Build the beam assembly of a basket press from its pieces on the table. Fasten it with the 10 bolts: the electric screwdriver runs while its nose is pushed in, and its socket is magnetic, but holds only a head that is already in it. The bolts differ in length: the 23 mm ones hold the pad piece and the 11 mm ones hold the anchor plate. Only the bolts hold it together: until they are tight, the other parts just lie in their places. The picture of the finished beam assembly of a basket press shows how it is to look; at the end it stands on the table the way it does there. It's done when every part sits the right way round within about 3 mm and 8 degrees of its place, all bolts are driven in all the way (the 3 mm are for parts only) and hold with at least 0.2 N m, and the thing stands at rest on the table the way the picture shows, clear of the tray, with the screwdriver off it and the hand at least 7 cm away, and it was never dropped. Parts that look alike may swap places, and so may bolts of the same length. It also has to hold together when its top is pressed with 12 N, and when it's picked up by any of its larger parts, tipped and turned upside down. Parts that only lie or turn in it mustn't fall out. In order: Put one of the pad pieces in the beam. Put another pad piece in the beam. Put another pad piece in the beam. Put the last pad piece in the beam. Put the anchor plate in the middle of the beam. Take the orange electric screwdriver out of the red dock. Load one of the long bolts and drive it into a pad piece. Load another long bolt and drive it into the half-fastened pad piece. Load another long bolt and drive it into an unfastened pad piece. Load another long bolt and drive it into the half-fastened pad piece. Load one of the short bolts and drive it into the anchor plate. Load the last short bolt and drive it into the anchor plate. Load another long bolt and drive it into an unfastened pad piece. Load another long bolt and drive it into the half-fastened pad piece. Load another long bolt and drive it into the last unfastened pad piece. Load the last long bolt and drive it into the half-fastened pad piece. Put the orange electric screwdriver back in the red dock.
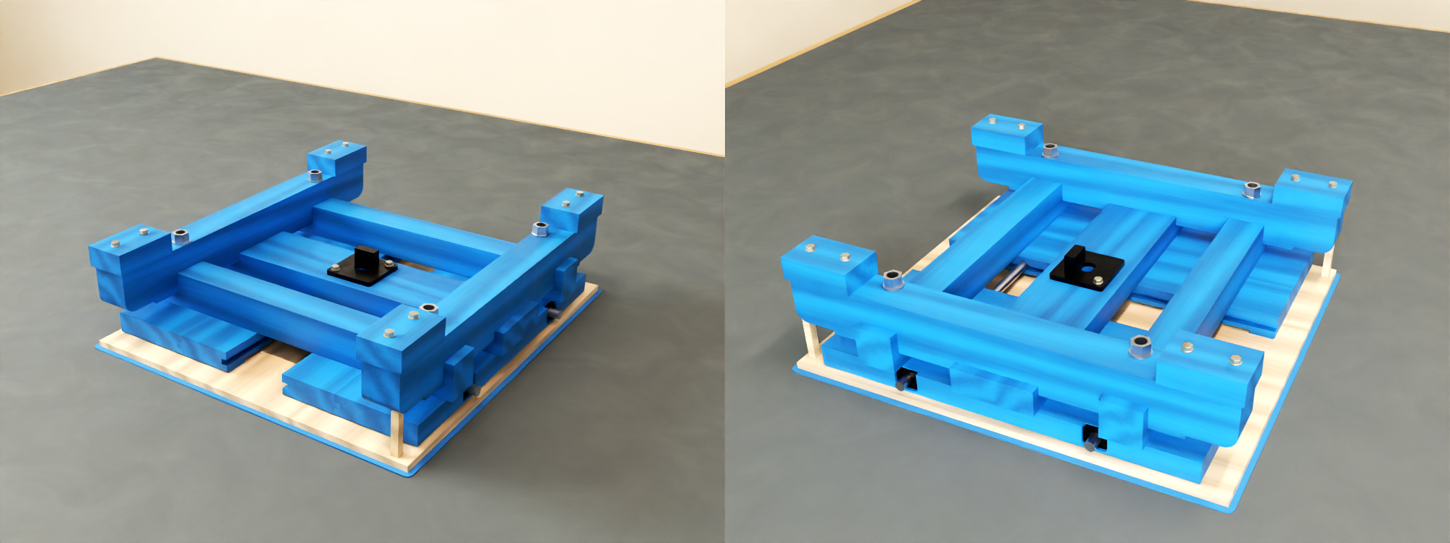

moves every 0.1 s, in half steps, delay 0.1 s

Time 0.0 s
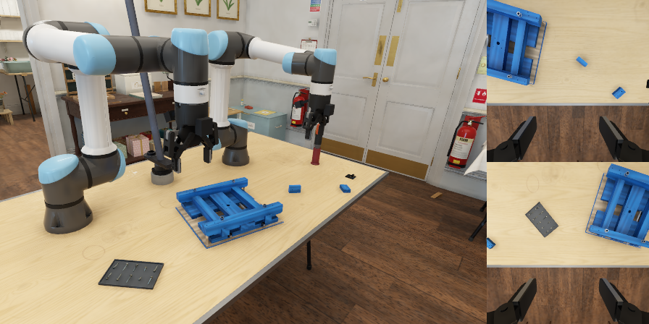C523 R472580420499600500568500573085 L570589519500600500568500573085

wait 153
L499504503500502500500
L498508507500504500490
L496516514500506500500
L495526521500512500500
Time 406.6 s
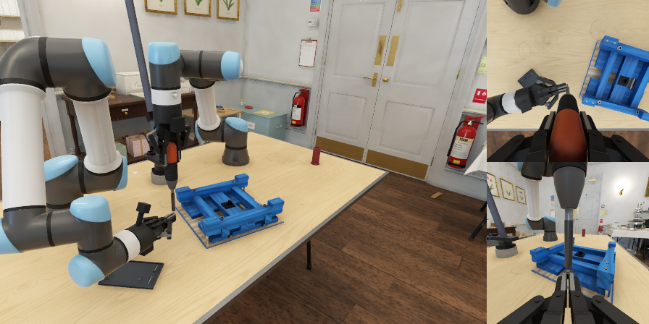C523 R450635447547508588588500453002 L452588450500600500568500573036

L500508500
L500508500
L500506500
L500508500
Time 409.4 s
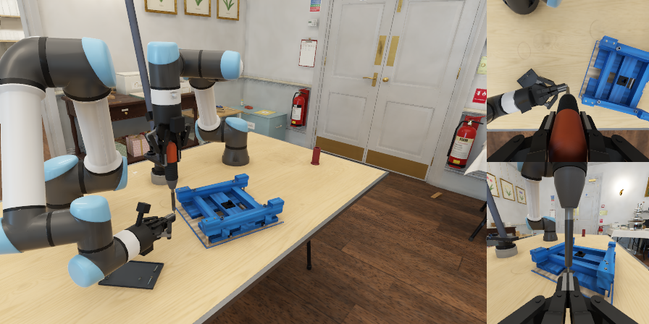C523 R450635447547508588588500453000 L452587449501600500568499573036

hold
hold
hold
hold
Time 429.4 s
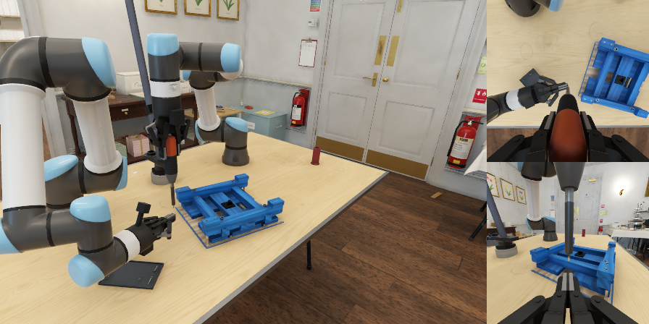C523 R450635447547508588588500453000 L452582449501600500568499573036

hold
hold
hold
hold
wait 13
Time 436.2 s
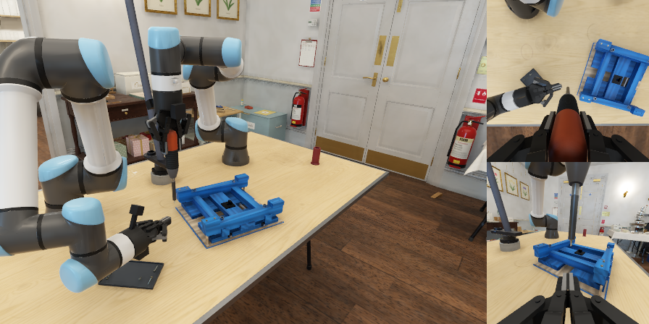C523 R447634441543512590590486459007 L453577452501600500568499573036

R485502476452470449500 L545480561
R488504479448464444500 L553492572
R490506478448460444500 L560504579
R492506477451458445500 L558518579
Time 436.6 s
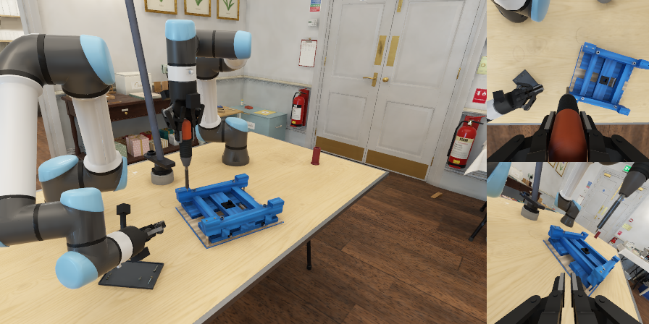C523 R444635435530530591581442493008 L464574466500600500568500573036

R490506478452456447500 L557526577
R489506476454454448500 L554532574
R490508478455450450500 L553540572
R490510478455448450500 L552550569500500500500
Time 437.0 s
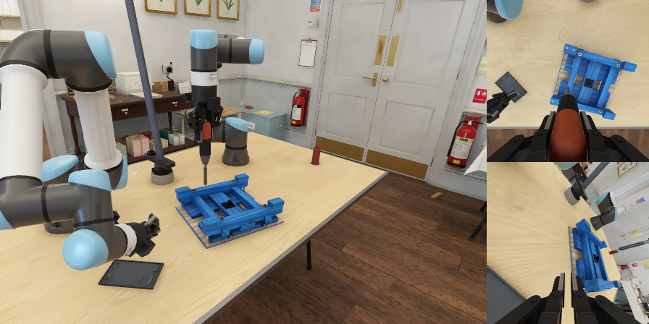C523 R441637430517551584545420540008 L476581483500600500568500573036

R490510478458446453500 L544552559
R491510475459442455500 L537556551
R491512475457440456500 L526554537
R491514475458438460500 L517550524
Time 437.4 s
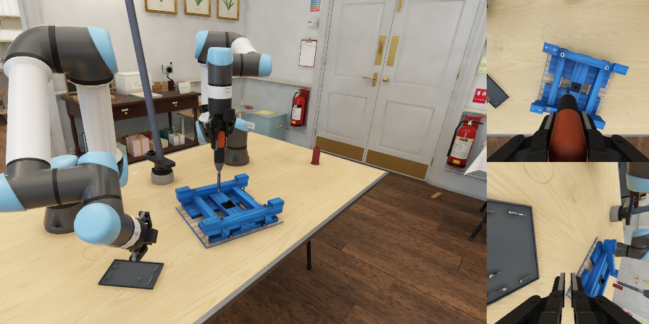C523 R439639425506571570493430571008 L485594495500600500568500573036

R491512475458436464500 L508538512
R491514475459436468500 L502526506
R494516477460434470500 L499514503
R495518479460432472500 L500506500
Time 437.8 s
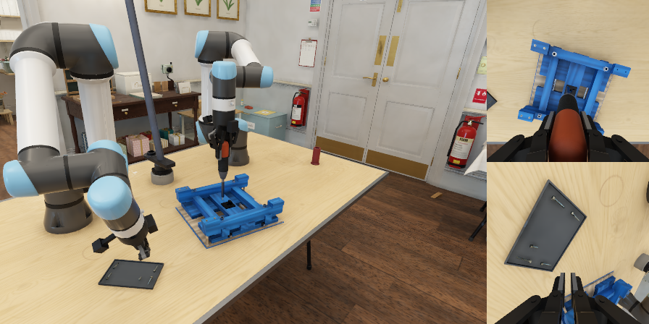C523 R438642419500588547441462571008 L487602498500600500568500573036

R493518479460432476500
R494520483459430480500
R497522486461432486500
R499526490464440489500
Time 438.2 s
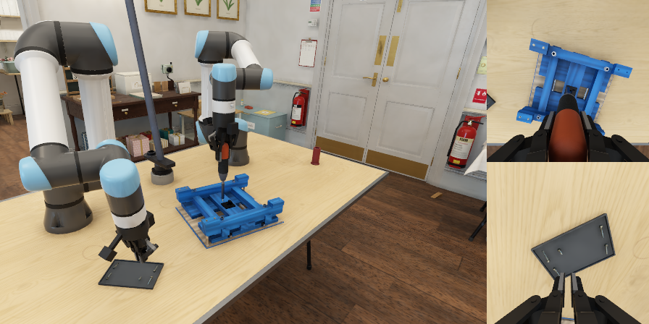C523 R436646415499598520407491537008 L487603498500600500568500573036

R497526492471452491500
R497524497480468497500
R497518499489484498500
R500510500496494499500
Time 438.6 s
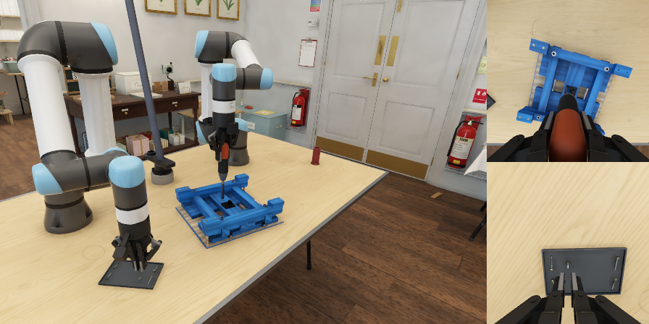C523 R436651413500600502400500506008 L487603498500600500568500573036

hold
R501502502
hold
hold
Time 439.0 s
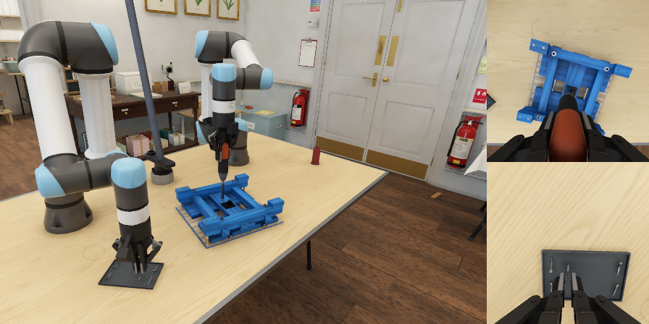C523 R436652413500600501400500505008 L487603498500600500568500573036

hold
hold
hold
hold
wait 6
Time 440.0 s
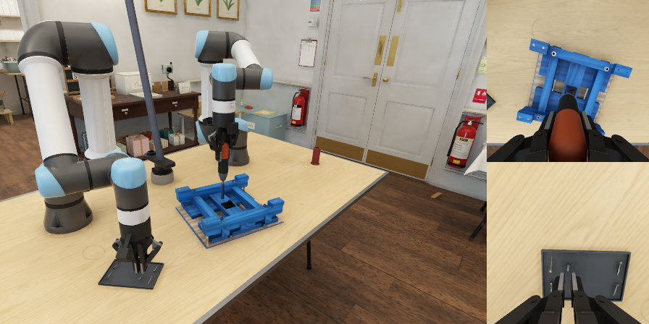C523 R436652413500600501400500505008 L487603498500600500568500573036

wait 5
L499498498
L499502498
L501504497
L501506497
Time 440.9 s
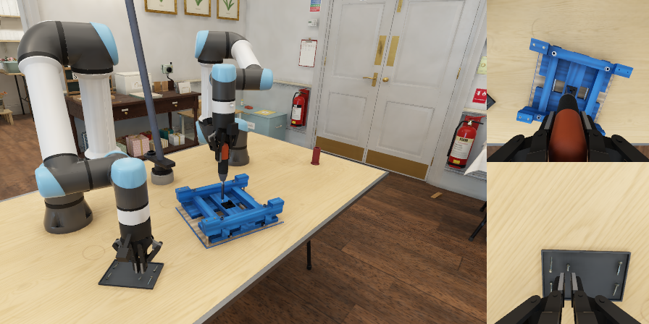C523 R436652413500600501400500505008 L487603497500600500568500573036

L499508498
L500510500
L500512500
L500516500
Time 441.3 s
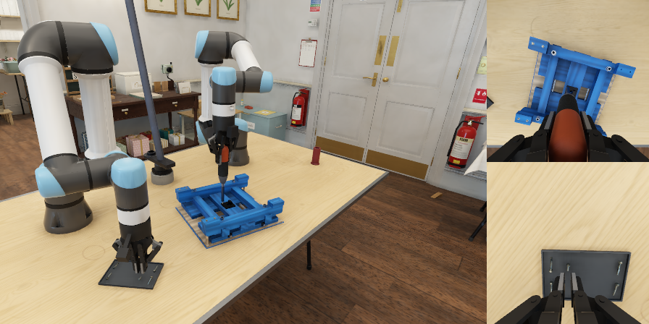C523 R436652413500600501400500505008 L487606497500600500568500573036

L500520500
L500520500
L500518500
L500514500
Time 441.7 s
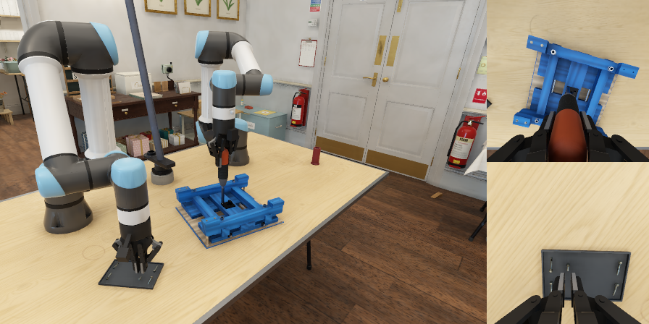C523 R436652413500600501400500505008 L487608497500600500568500573036

L502512499
L503512501
L503510503
L501510504
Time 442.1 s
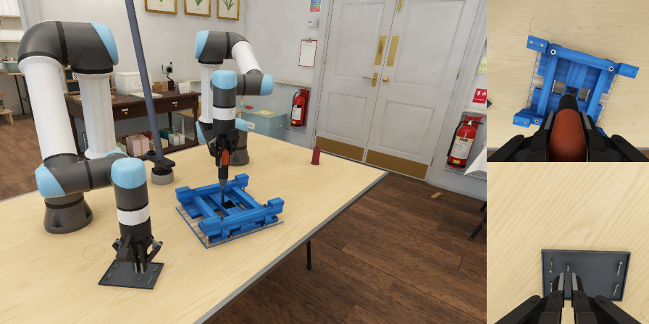C523 R436652413500600501400500505008 L487608497500600500568500573036

L499510504
L497510503
L496510501
hold
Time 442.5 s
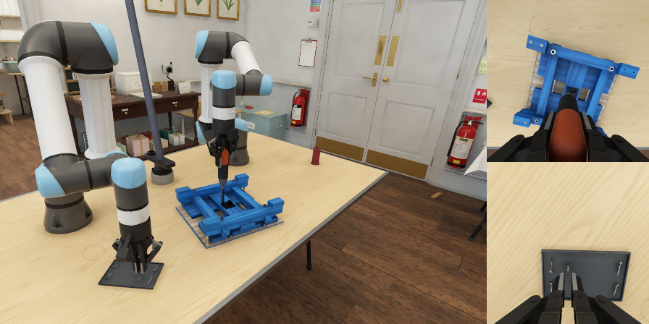C523 R436652413500600501400500505008 L486608497501600500568500573036

L499510498
hold
L501510497
hold
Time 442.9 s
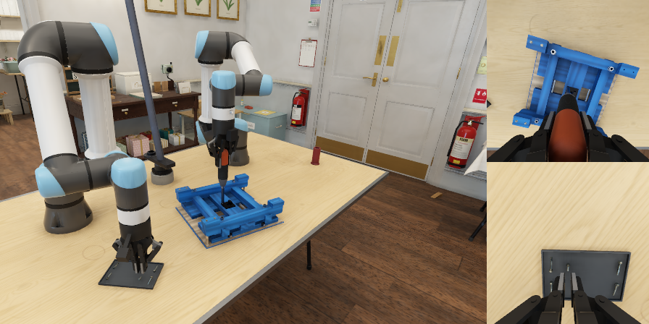C523 R436652413500600501400500505008 L486608497500600501568499573036

L501510502
hold
hold
hold
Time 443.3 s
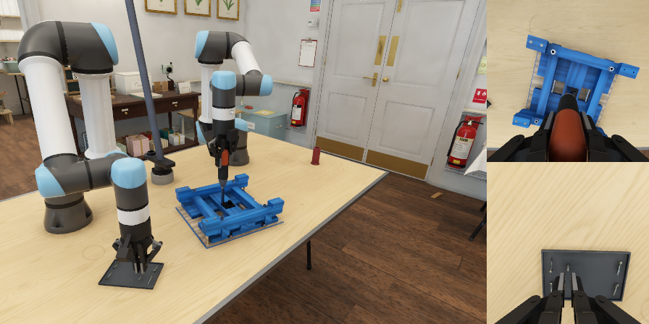C523 R436652413500600501400500505008 L487608497500600500568500573036

hold
hold
hold
hold
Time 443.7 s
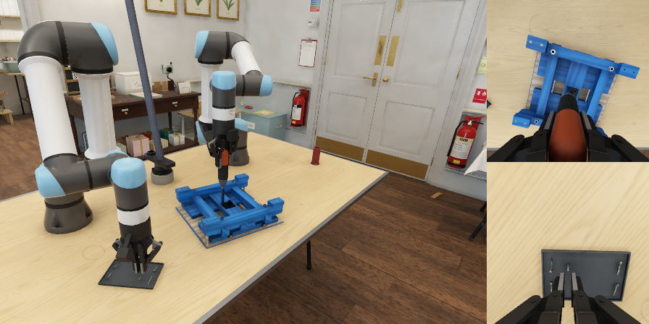C523 R436652413500600501400500505008 L487608497500600500568500573036

L501510502
hold
hold
hold
